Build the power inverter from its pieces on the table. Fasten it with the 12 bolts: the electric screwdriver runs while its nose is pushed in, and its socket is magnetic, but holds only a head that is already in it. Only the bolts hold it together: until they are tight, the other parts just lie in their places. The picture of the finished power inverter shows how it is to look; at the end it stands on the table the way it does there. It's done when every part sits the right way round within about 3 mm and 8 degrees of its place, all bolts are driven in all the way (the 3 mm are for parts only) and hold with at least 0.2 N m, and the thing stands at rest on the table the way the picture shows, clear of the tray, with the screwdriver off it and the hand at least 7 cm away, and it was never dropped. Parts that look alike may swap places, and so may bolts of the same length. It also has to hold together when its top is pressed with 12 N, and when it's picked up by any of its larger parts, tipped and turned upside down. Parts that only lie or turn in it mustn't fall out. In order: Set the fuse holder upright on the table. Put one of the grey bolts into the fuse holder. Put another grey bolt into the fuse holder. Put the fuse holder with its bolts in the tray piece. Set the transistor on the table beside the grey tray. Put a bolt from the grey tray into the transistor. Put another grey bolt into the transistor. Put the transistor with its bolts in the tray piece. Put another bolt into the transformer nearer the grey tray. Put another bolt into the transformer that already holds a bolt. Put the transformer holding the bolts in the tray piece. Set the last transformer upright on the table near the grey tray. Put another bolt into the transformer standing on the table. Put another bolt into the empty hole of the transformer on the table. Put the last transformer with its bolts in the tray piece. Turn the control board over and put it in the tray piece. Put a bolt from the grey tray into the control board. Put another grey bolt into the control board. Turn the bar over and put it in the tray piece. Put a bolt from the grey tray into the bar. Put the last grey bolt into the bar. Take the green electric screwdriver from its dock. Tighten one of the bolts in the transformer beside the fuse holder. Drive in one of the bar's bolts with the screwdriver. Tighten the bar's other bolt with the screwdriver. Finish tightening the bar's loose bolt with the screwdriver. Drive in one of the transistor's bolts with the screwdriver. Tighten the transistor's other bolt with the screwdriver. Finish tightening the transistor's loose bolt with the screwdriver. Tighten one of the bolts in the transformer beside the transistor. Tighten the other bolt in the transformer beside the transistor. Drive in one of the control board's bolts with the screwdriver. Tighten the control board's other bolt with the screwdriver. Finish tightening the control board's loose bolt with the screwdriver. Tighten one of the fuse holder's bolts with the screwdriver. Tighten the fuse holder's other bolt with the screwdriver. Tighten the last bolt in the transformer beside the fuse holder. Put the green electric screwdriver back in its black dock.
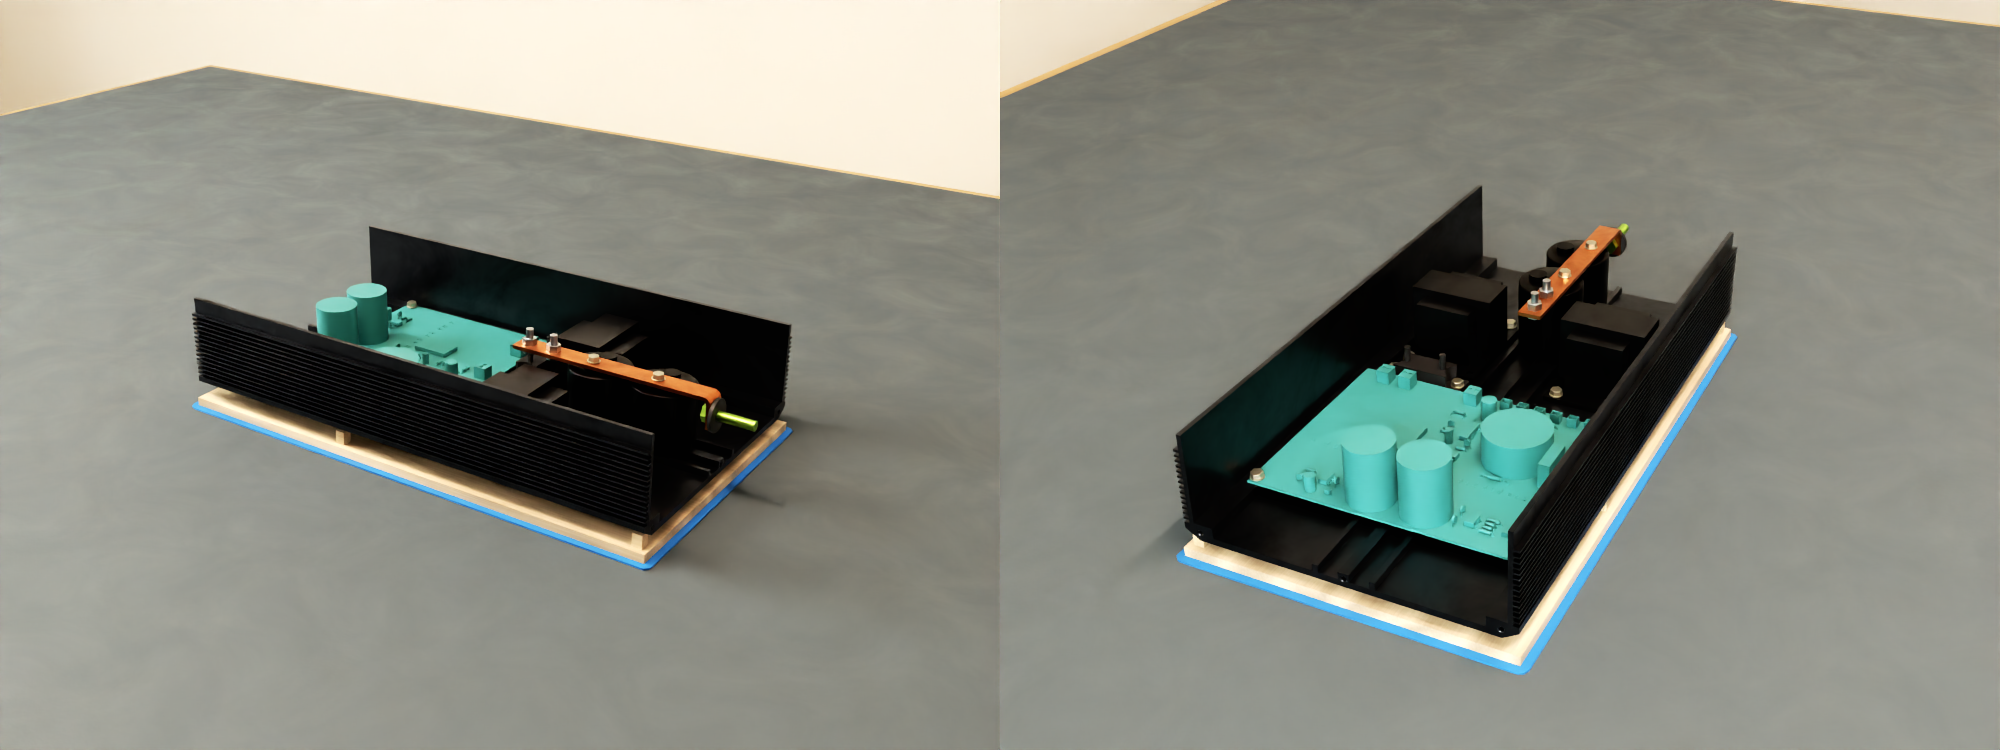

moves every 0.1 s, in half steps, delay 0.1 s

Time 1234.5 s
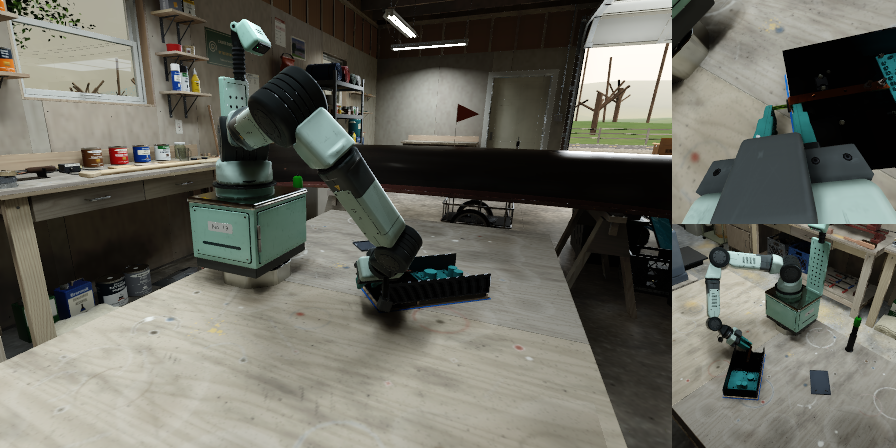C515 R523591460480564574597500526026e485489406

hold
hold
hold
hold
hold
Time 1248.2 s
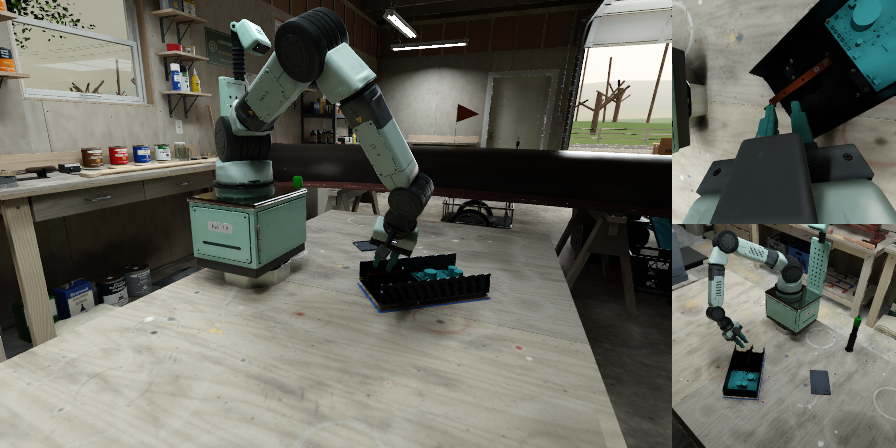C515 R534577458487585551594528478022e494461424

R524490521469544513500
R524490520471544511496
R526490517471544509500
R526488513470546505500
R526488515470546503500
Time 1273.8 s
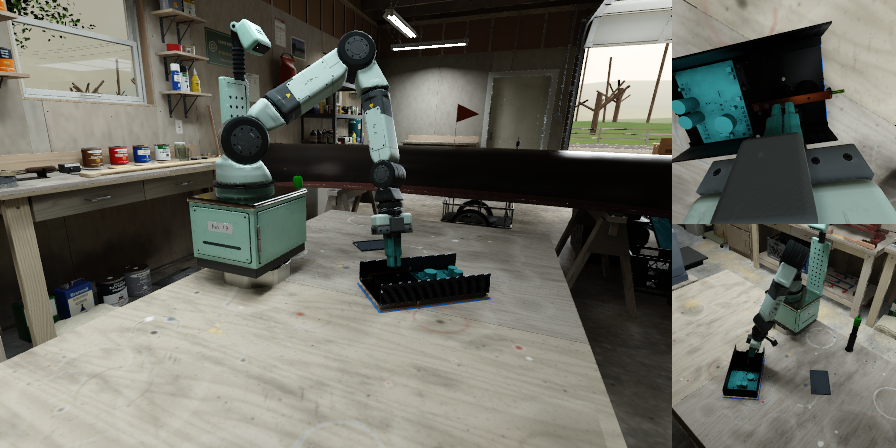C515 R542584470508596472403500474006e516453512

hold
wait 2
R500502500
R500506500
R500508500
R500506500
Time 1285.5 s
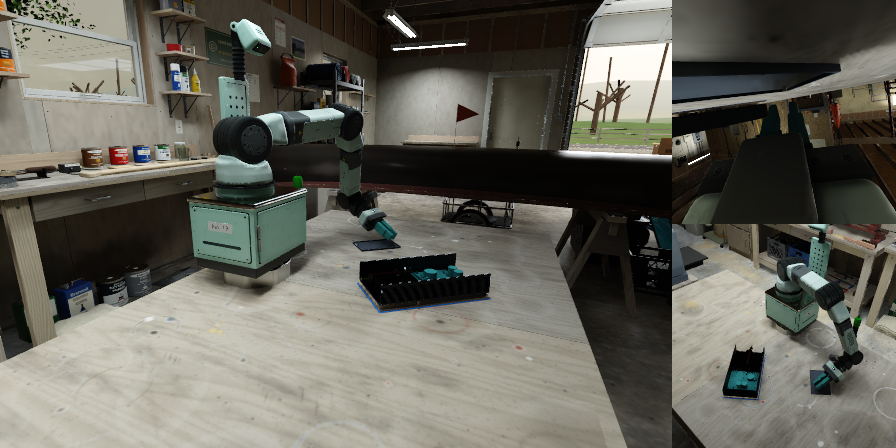C515 R555591560566549442566500575015e509493552

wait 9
R500502500500500500503
R502504502500504500500
R502506502500506500496
R502512504500508500500
R504516504500510500492
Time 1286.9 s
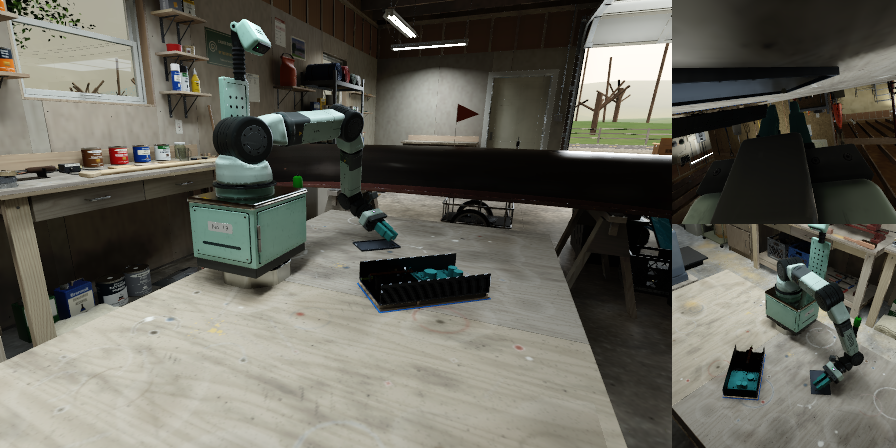C515 R555593560564549440568500573018e509496552

R502518504500510500500
R502516504500506500500
R500514502500504500500
R500508500
hold
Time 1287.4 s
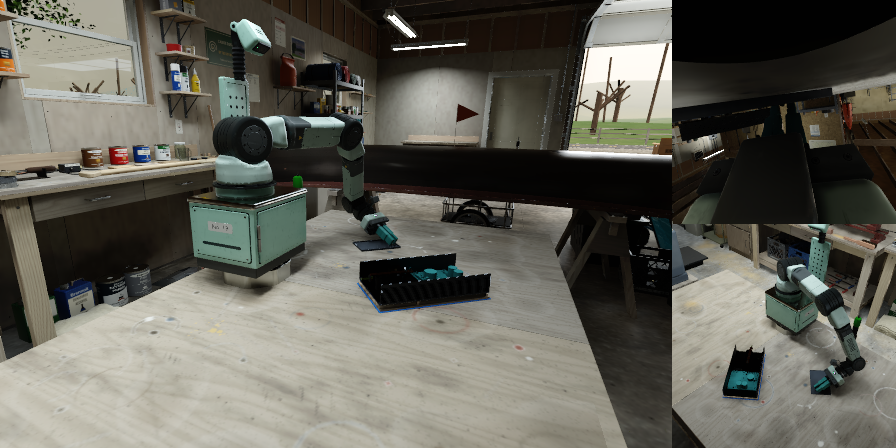C515 R556597561560549436573500568010e509501553

hold
hold
hold
R500502500500500500490
hold
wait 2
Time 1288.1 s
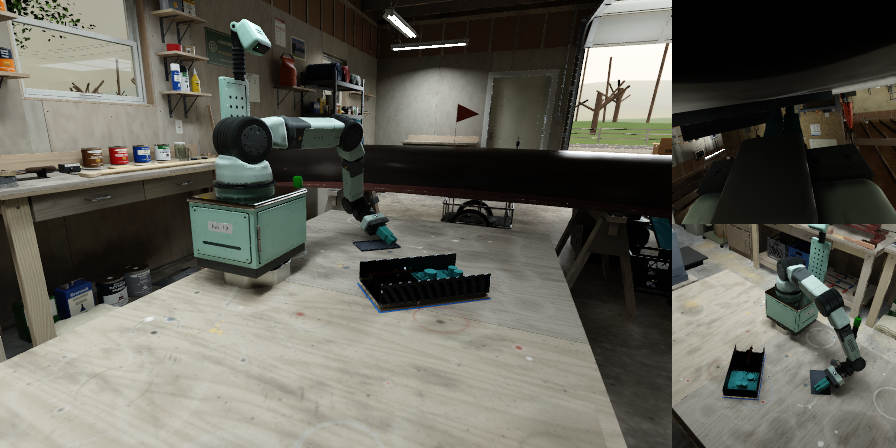C515 R556597561560548436573500568006e509502553

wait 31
R502496498
R504488498500498502500
R508476497498494504500
R514466497495492509500
R527458493492486515500
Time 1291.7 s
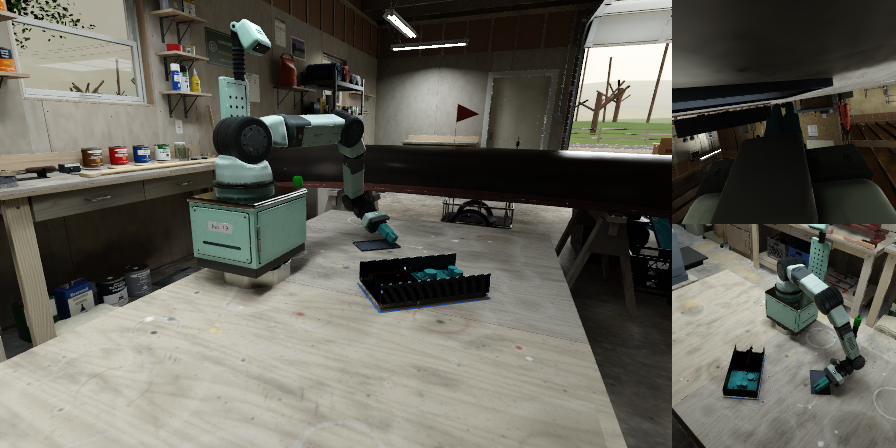C515 R557592560560550437571504571006e510496551

R539454488490478521500
R547456487487470526500
R555460488483464528500
R555464486479462528500
R554468482479460528500
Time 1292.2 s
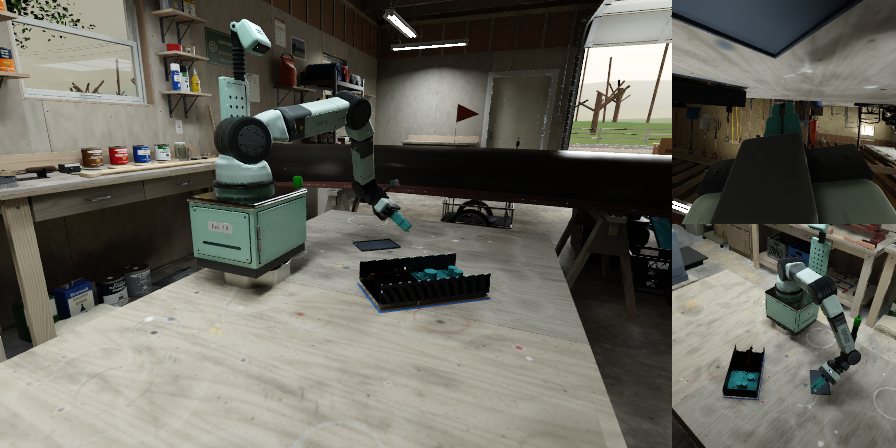C515 R571581557564556448544529585006e515482541

R550474480479460526500
R548478479479460526500
R546482477477458525500
R542486475476458523500
R537488474476456523500
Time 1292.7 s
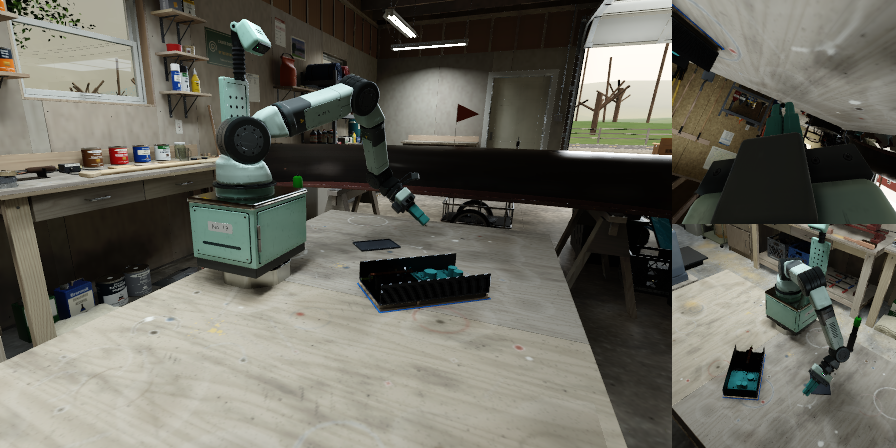C515 R582575551567562459504552586006e519475532

R535488474478456522500
R531492474478458520500
R529494475476456519500
R527498473476456517500
R527500469474456517500
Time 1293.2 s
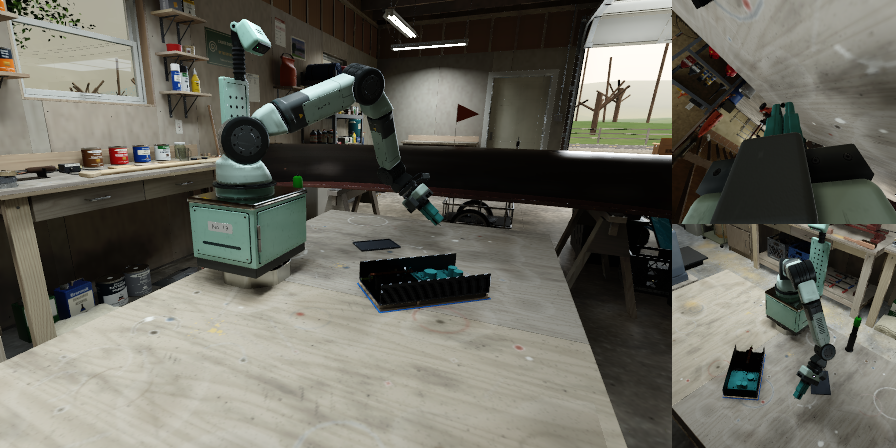C515 R591573544568568473461565565006e521468522

R523502467473454515500
R519500468475454515500
R514500466475454515500
R513498468475454513500
R513496468475454511500
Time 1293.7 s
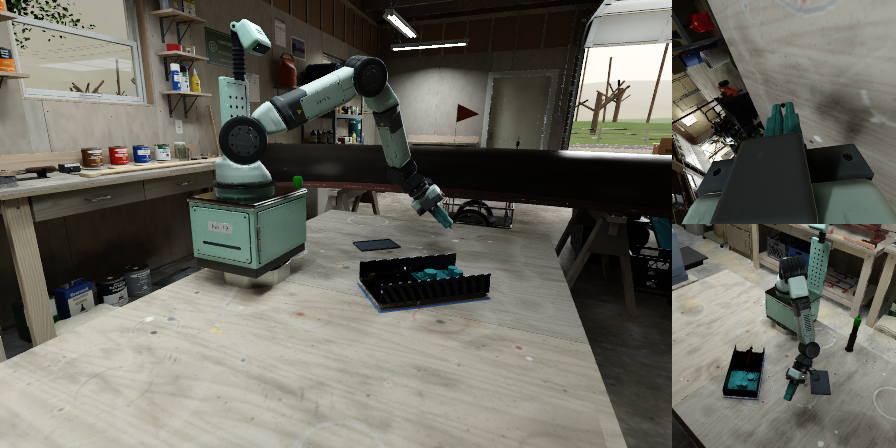C515 R597573534567573487430568519006e522463513

R507500471475454511500
R505500467475454511500
R505500467475454509500
R500500466475454509500
R496500466475454509500
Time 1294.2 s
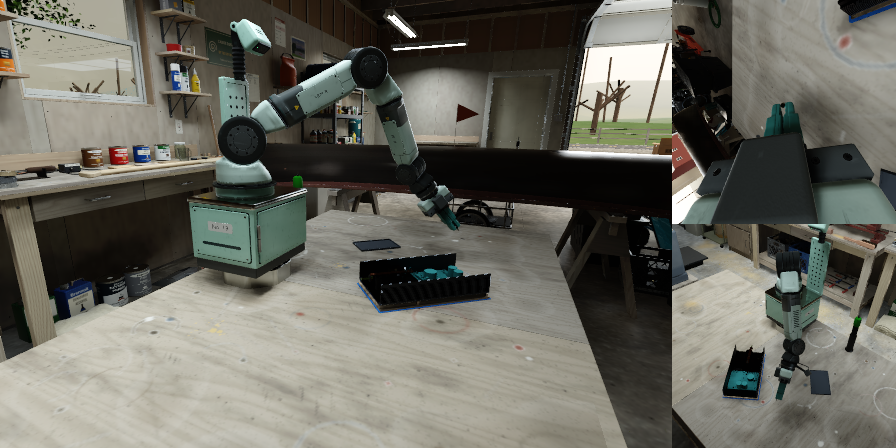C515 R598573526564577498426560471006e522459507

R494498466477452507500
R492500465477452507500
R490502465477452507500
R488500465477452507500
R484500464478452504500
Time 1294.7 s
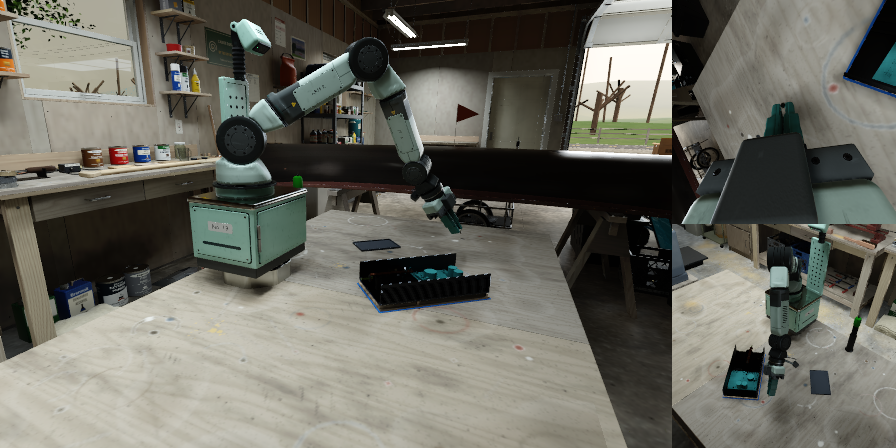C515 R596573516557582507446544429006e521456497

R484502462478452504500
R480504462478452504500
R476504462478450504500
R474504463480450504500
R474502461482450504500
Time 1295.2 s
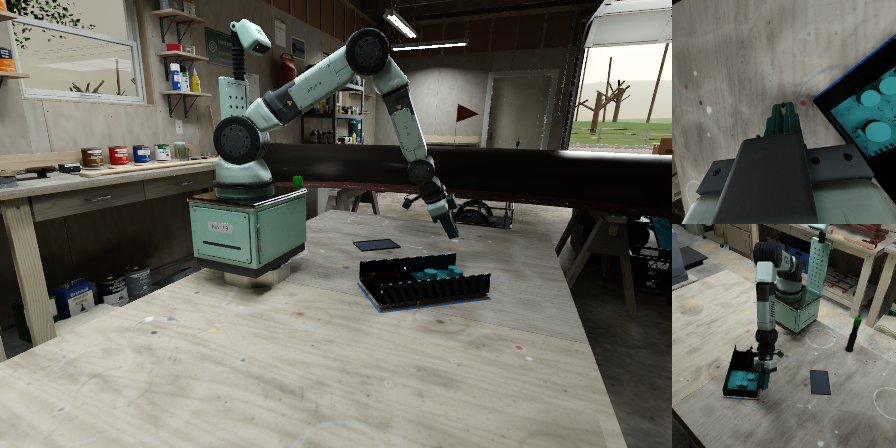C515 R591574507550585515480528406006e521454486

R472502461482450502500
R468502461482450502500
R466500461482450502500
R463500460484450502500
R459502458484448502500
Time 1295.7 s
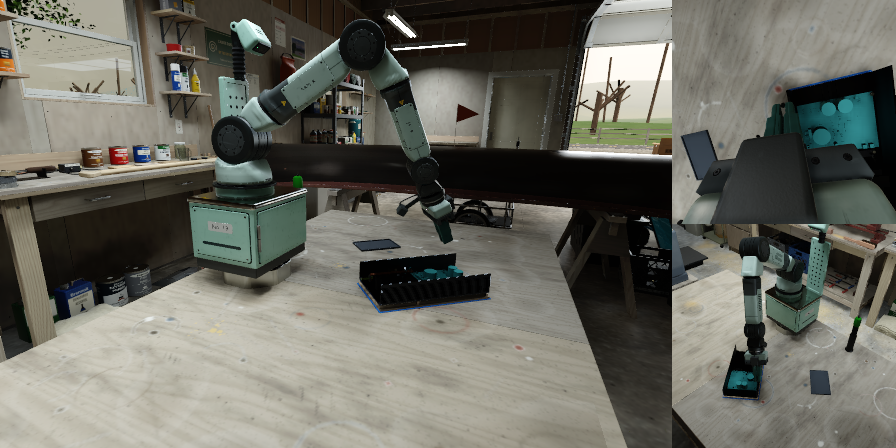C515 R581574495538590522531510405006e517453467

R455502459486448502500
R454502461488450501500
R453504459488448501500
R452504461488448503500
R450502461488448503500
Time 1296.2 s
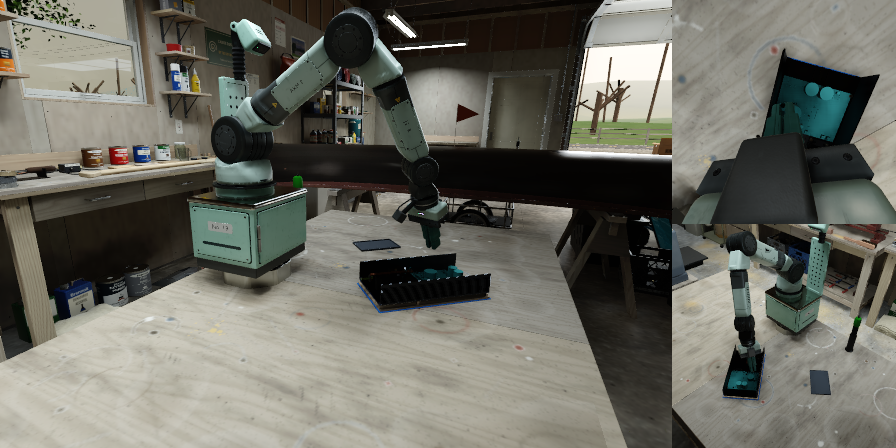C515 R568575484525593526572500431006e510454450

R448500461490448501500
R446502462492448501500
R443500460494448503500
R441496458494446503500
R437492457496446502500
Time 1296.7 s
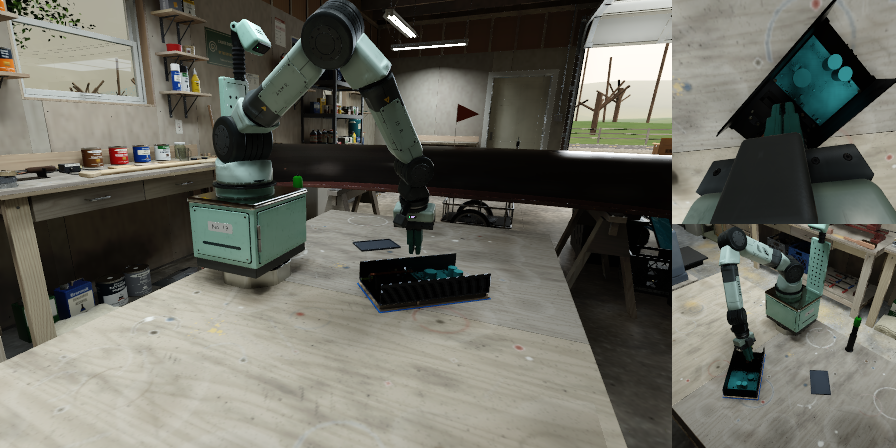C515 R553574473510596528597497474006e500456434

R433494457498446504500
R438500464500452504500
R445506472500458502500
R455508477500466502500
R468508483500476502500
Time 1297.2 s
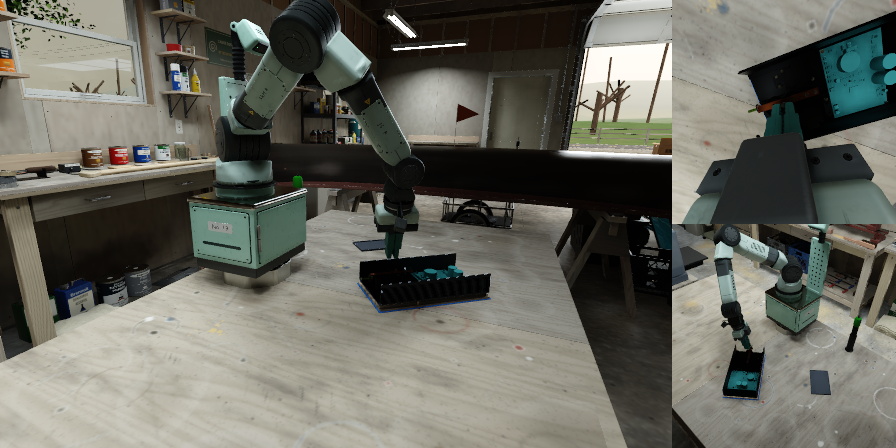C515 R537575464496596529599499517006e490459423

R481508490500486502500
R492508497500494502500
R498506498
hold
hold
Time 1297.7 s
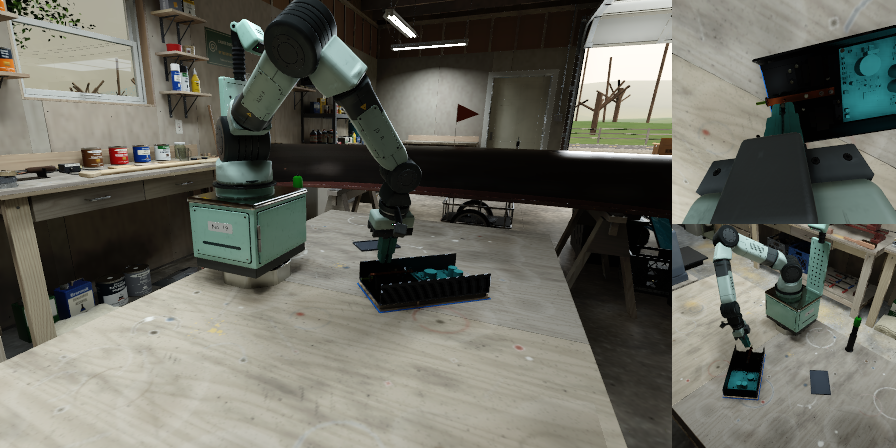C515 R534576463493596529597500523006e489460421

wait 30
R500506500
R500516500
R500524502
R500530502
R502526500
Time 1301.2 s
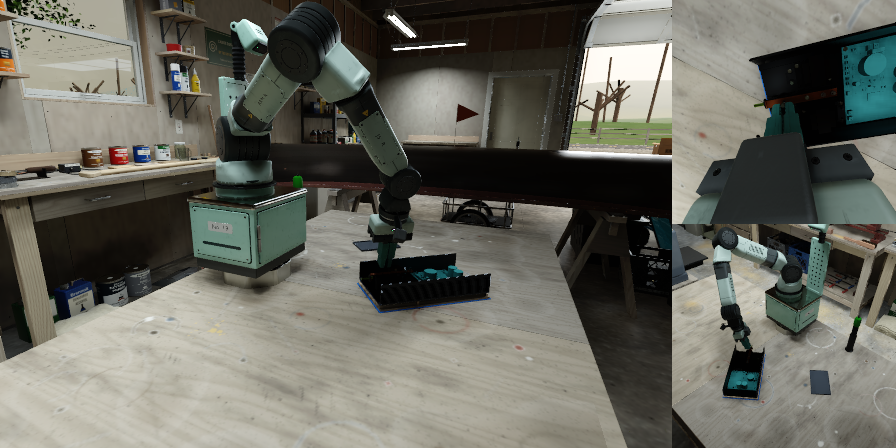C515 R534581463493596529597500523006e491463421

R502518500
R500510498500500498500
hold
R500500500
hold
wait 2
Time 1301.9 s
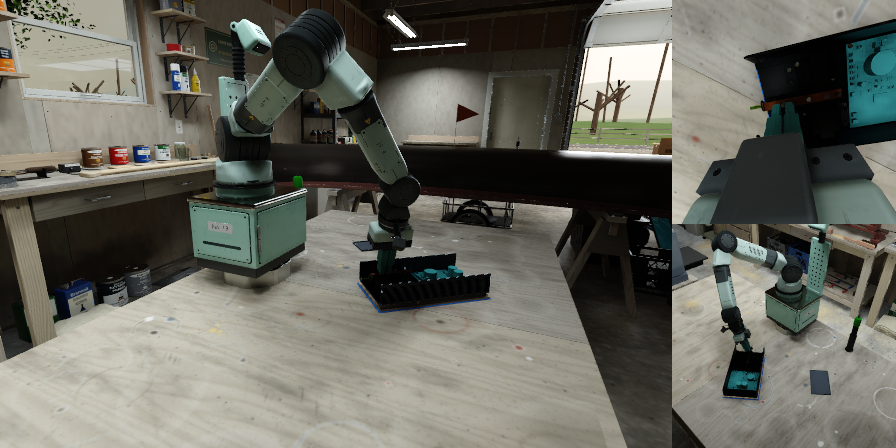C515 R535584463493596529597500523006e493465421

R500504500
R500506500
hold
R500502500
R502502500
hold
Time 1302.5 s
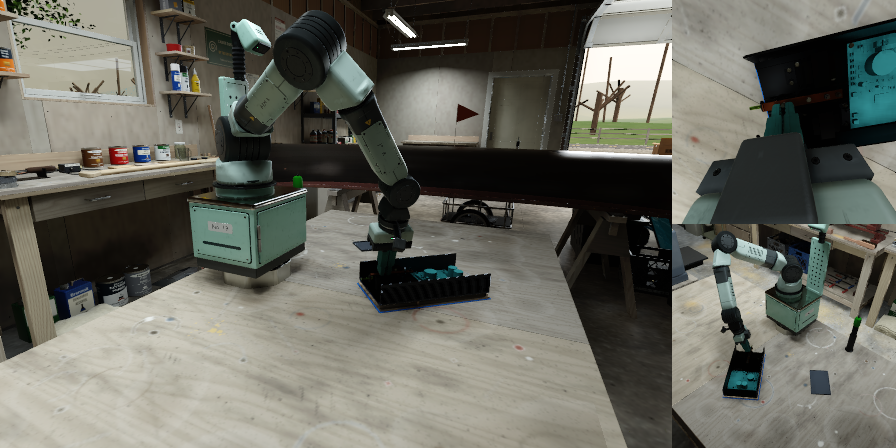C515 R535584463493596529597500523006e493466420

hold
hold
hold
R498502502
R498502500
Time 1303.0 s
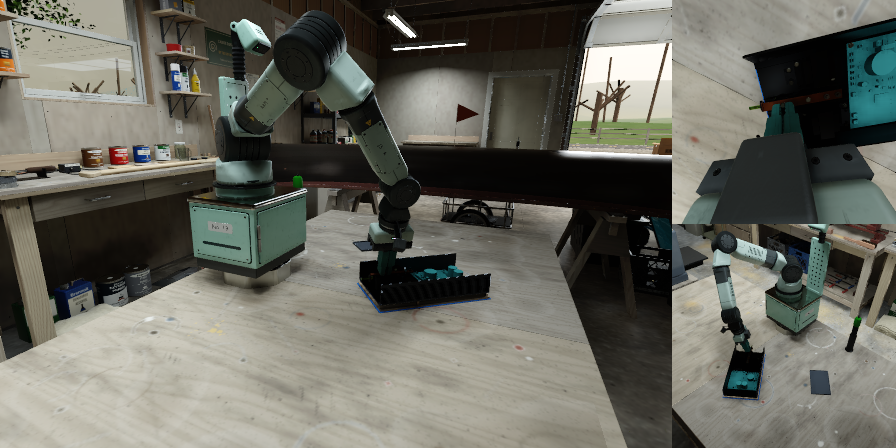C515 R535584463493596529597500523006e493465420

hold
R498500498
hold
R500502498
R502502500
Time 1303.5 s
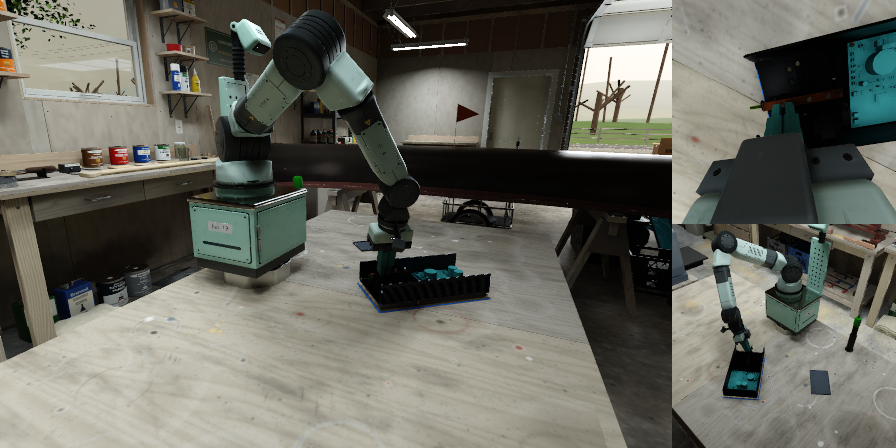C515 R534584463493596529597500523006e493465420

hold
R500500502
R500502502
hold
hold
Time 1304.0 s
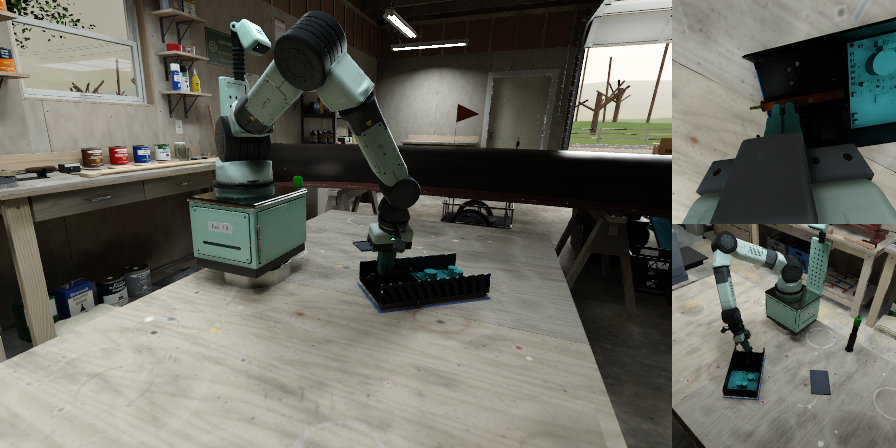C515 R535585463493596529597500523006e493466421

hold
hold
hold
hold
R498500500
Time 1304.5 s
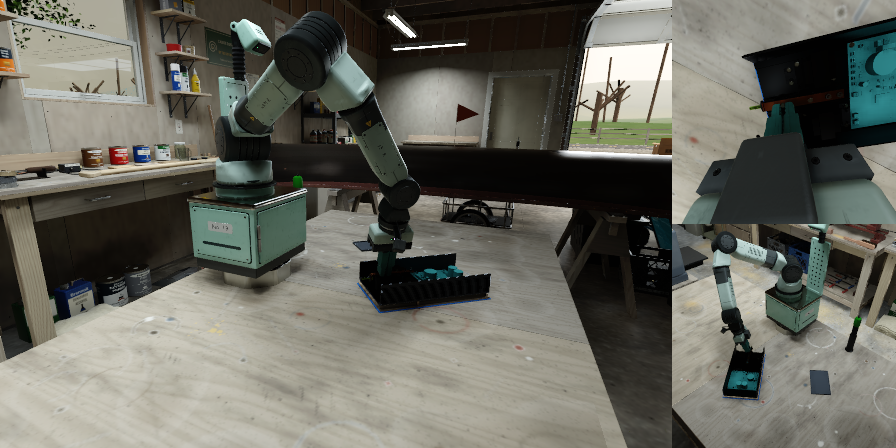C515 R535585463493596529597500523006e493466420

R498502500
R498502500
R498502500
R500502500
hold
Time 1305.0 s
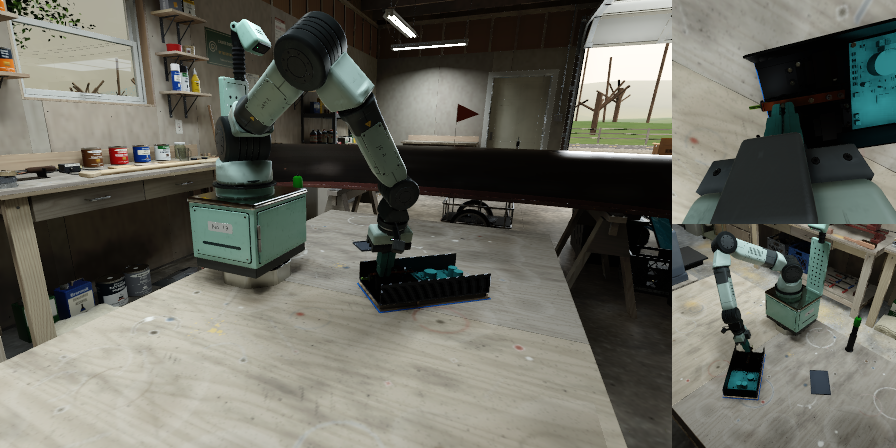C515 R534585463494596529597500523006e493466420

R500502500
R500502500
R500502500
hold
R498502500
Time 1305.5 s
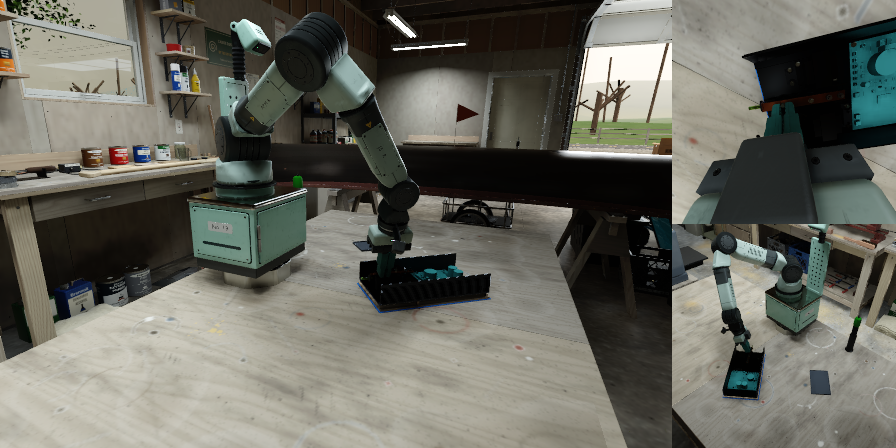C515 R534585463493596529597500523006e493466420

hold
R498502498
hold
R500502498
hold
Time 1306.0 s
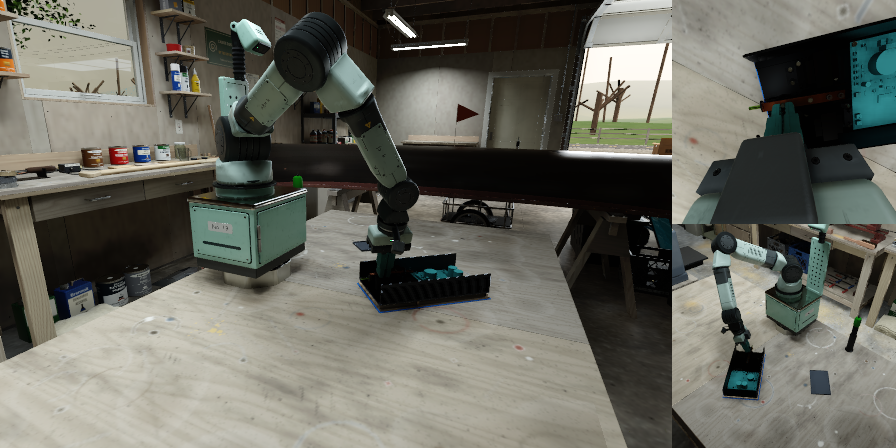C515 R534586463493596529597500523006e493466420

hold
R502502502
hold
R500500500
hold
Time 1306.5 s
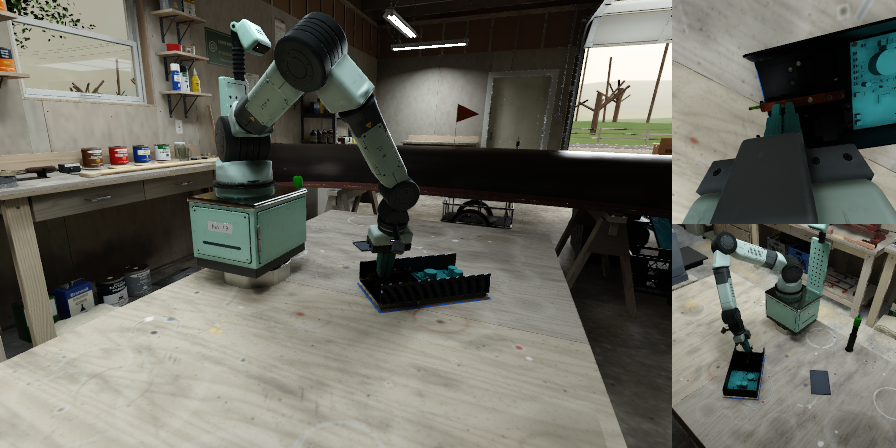C515 R534585463493596529597500523006e493466420

hold
hold
hold
Re519480528
hold
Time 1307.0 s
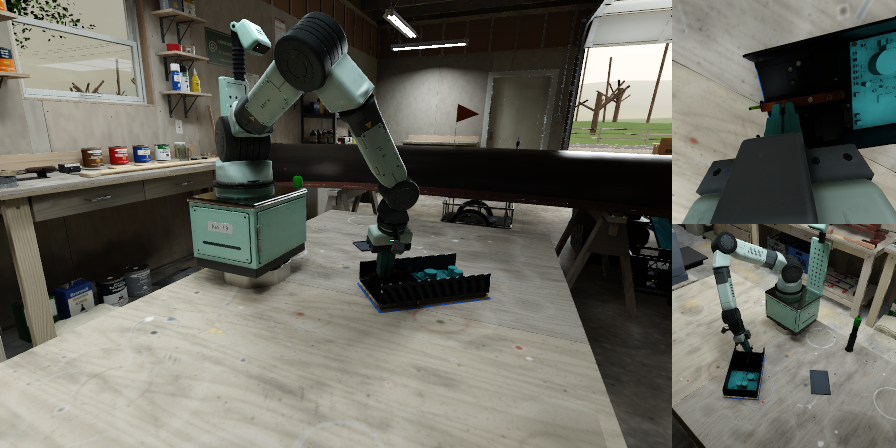C515 R534585463493595529597500523006e495464422

R502500500498500500515
R500500500500500500505
hold
hold
hold
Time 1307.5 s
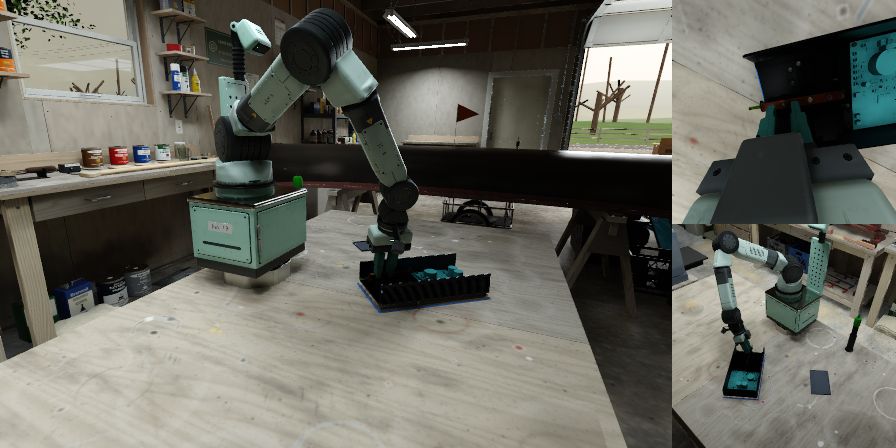C515 R534585463493596529597500523021e496463424

hold
hold
hold
hold
R502496500
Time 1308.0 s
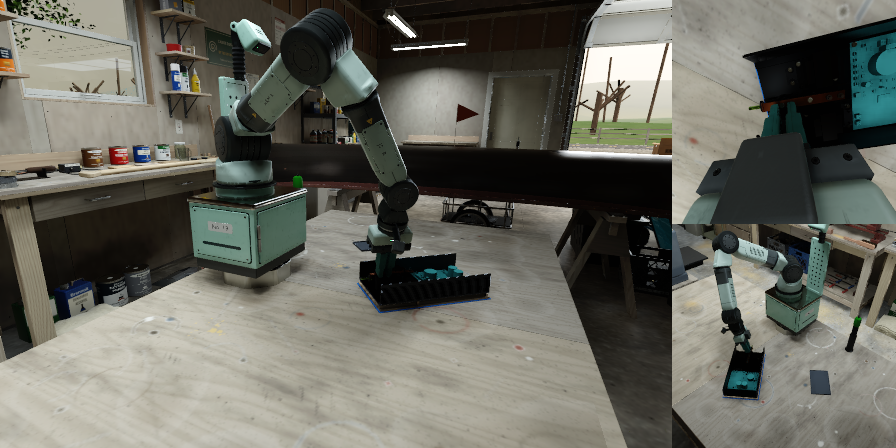C515 R534585463493596529597500523011e496463424

R502490500
R500480500
R498470500500500500505
R498466500
R498470500
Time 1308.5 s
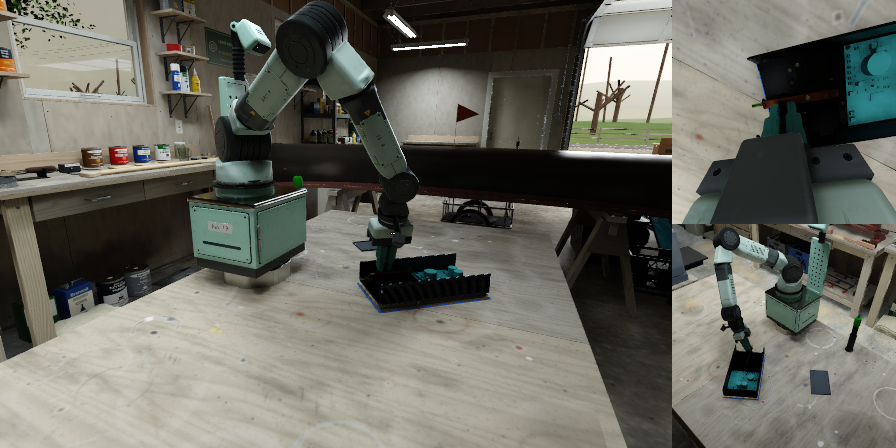C515 R534579463494596529597499523016e492459424

R498482500
R500492500
hold
hold
hold
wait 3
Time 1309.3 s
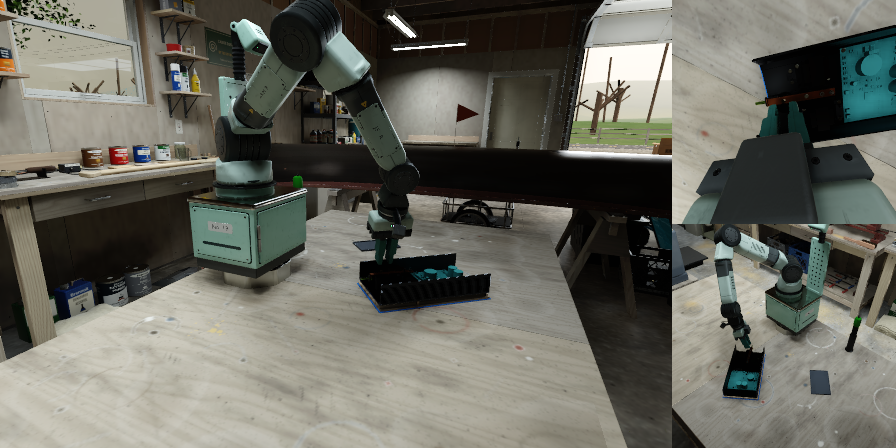C515 R534577463493596529597500524016e491457425

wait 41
R500498502
R500496504
R503490514498500500505
R509482531498502500500
R515474549498504500500
R517470567496506502500
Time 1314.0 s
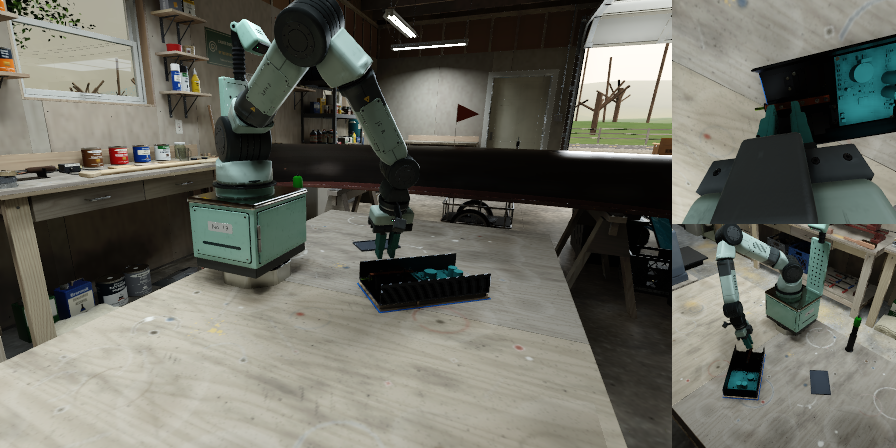C515 R536573469494596528598500522021e493454429

R515470583494508503503
R512472593494508501500
R506474594496508500503
R500474595496508500500
R496472593494508501503
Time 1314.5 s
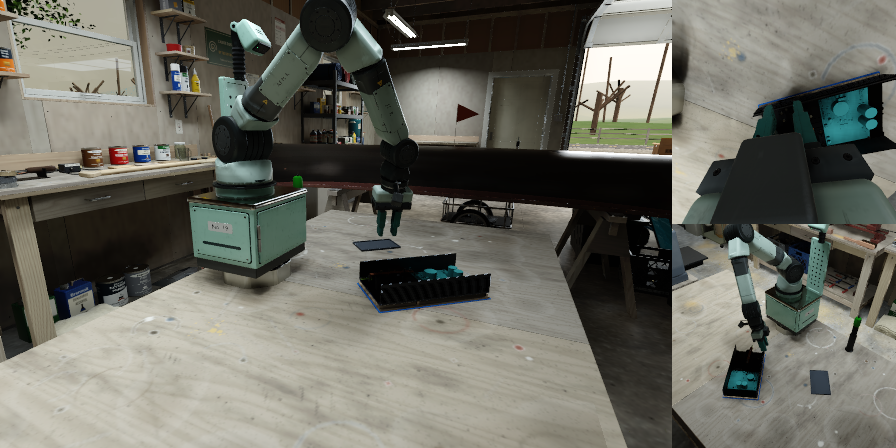C515 R539565494495597523599502514027e502444449

R490474590494508501500
R482474594494508501504
R476472595496508500500
R470470596496508500503
R464470592494508501500
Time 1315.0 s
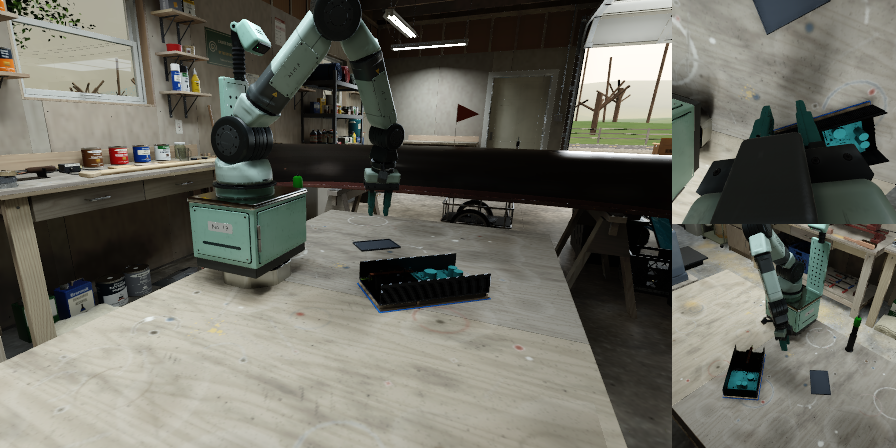C515 R533558519496598518600503506037e502436472

R459472589494508501503
R455472587496508500500
R449472586496508500504
R445474582496508500500
R442474579494508501503
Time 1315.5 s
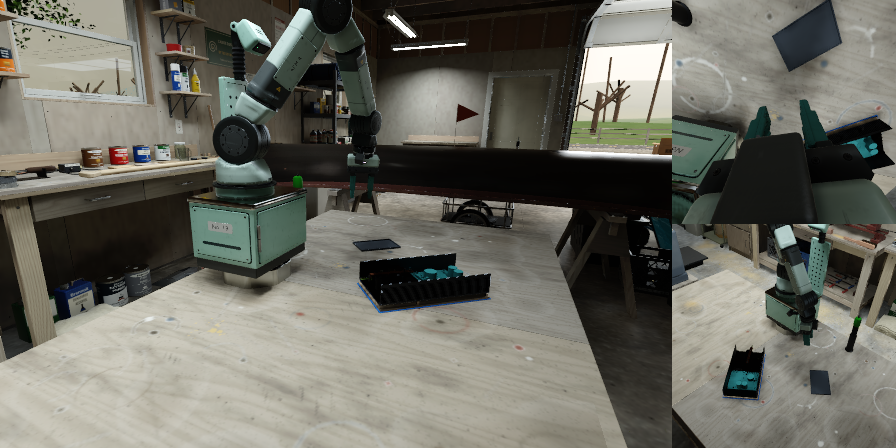C515 R521550543497599513600503498044e495429491

R439474573494508501500
R437474569496508500503
R437476565496508500500
R430476564494508501503
R423474565494508499500
